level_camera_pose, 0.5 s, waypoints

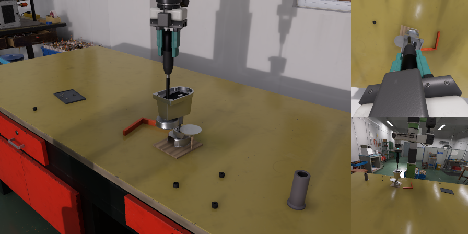R -17 243 963, 0 100 0, -94 0 33, 33. Base. Camera 1346, 1 43 90, 100 -2 0
R496561491500600500406500533033 B500500500

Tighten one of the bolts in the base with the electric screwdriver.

R496561491500600500406500533000
